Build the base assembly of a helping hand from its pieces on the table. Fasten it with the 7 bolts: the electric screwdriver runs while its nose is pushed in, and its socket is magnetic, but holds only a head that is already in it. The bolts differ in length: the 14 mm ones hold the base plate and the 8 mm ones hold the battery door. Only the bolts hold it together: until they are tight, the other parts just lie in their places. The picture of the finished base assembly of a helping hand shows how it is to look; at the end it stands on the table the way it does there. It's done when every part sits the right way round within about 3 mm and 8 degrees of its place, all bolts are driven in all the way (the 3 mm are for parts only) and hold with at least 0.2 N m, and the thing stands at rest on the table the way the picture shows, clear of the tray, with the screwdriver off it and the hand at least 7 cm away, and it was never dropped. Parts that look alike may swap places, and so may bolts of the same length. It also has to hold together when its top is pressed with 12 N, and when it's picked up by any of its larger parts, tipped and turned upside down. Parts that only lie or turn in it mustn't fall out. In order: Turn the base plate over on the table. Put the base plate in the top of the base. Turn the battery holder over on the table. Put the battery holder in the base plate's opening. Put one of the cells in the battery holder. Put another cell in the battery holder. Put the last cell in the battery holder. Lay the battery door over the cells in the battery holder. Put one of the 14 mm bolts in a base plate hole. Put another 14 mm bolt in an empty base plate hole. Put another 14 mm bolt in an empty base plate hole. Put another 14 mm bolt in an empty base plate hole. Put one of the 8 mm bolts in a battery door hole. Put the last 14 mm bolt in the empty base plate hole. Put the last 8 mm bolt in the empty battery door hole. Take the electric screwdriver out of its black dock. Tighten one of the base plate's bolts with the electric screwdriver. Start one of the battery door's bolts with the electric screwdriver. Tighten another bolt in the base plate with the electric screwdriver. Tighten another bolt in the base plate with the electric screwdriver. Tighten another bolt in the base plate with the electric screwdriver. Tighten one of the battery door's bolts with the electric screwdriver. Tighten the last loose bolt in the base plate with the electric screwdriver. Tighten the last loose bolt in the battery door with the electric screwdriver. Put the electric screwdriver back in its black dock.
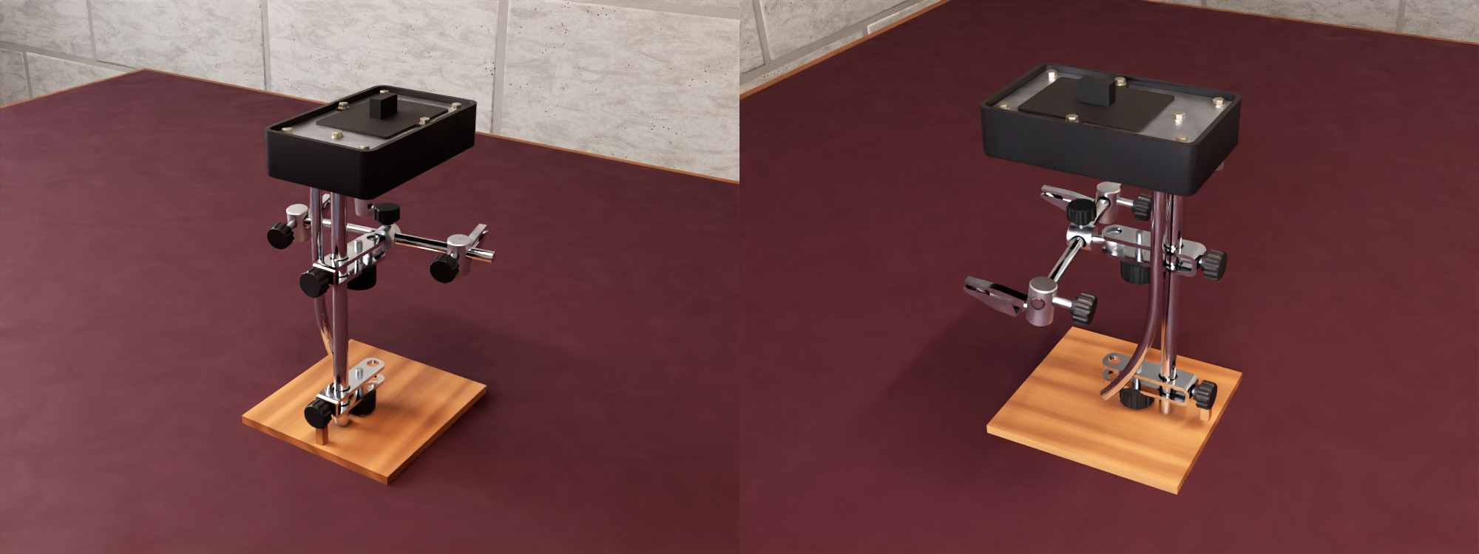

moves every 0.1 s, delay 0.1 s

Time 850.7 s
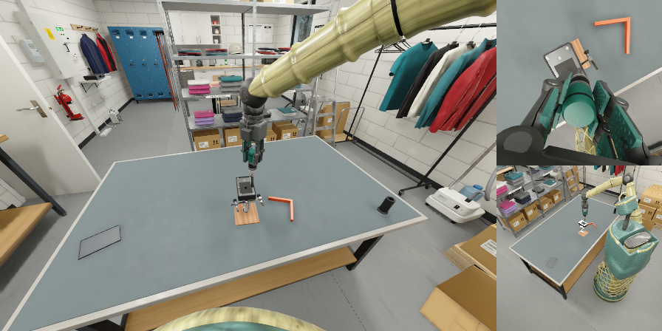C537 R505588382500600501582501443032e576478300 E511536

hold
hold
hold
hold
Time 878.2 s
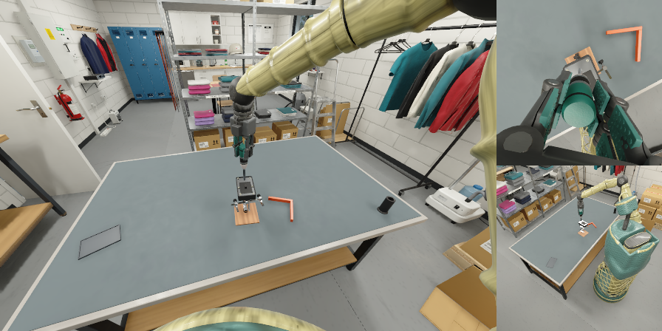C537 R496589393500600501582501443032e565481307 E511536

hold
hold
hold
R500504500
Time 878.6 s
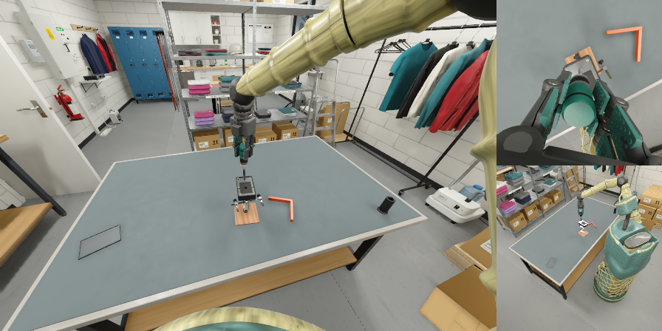C537 R496589393500600501582501443032e565481307 E511536

hold
R500505500
hold
hold
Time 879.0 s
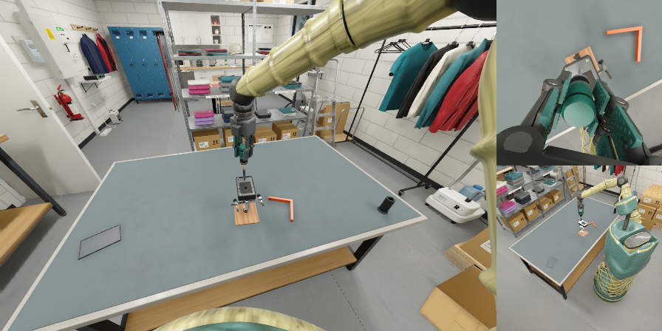C537 R496589393500600501582501443032e565482307 E511536

hold
hold
hold
hold
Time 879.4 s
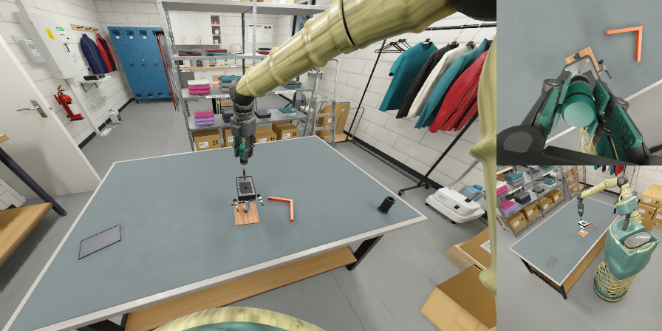C537 R496590393500600501582501443032e565482307 E511536

hold
hold
hold
R500504500
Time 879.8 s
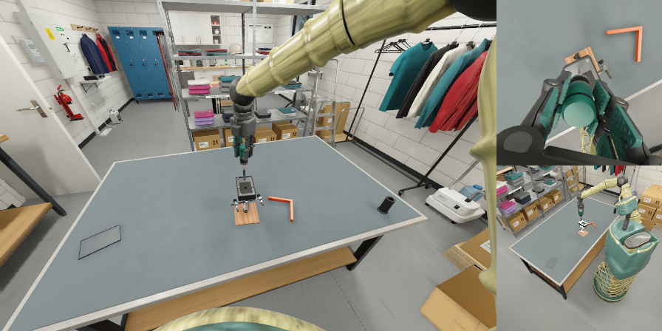C537 R496590393500600501582501443032e565482307 E511536

hold
hold
R500505500
hold
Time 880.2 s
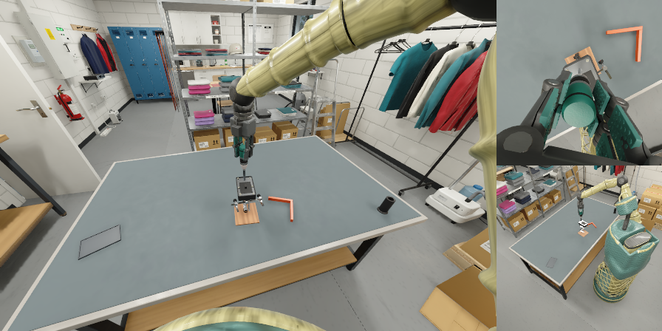C537 R496590393500600501582501443032e565482307 E511536

R500504500
hold
hold
hold
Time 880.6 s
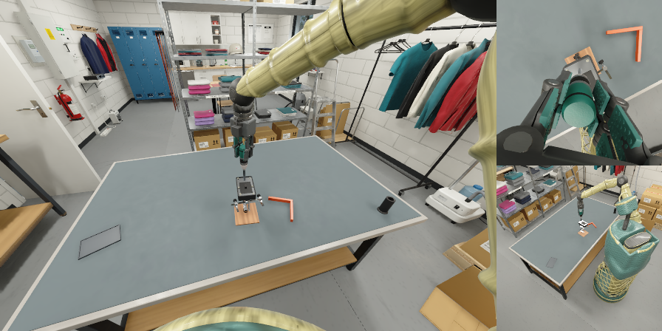C537 R496590393500600501582501443032e565482307 E511536

hold
hold
R500504500
hold
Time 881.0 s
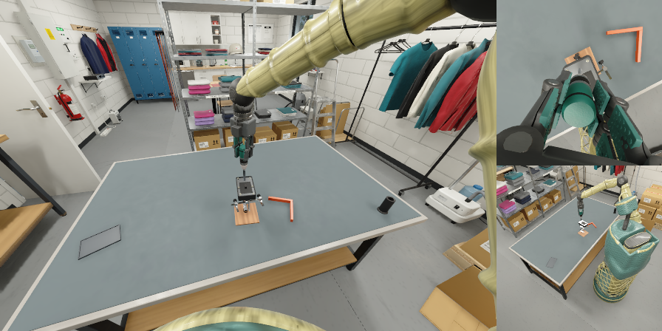C537 R496590393500600501582501443032e565482307 E511536

hold
hold
hold
hold
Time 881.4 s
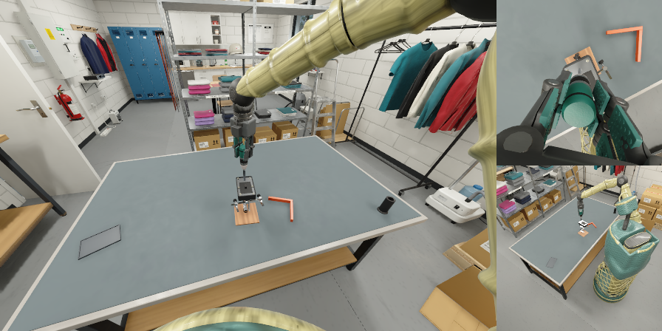C537 R496590393500600501582501443032e565482307 E511536

hold
hold
hold
hold
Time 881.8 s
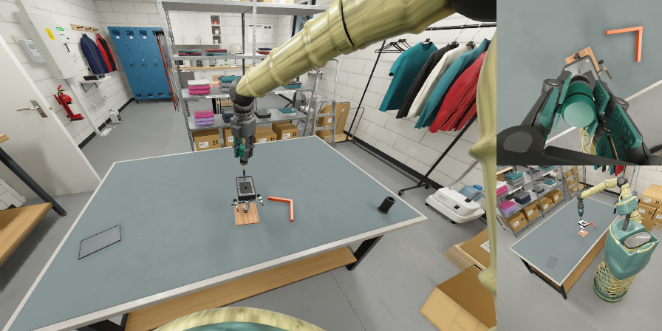C537 R496590393500600501582501443032e565482307 E511536

R500501500
R500496500
R500492500
R500489500
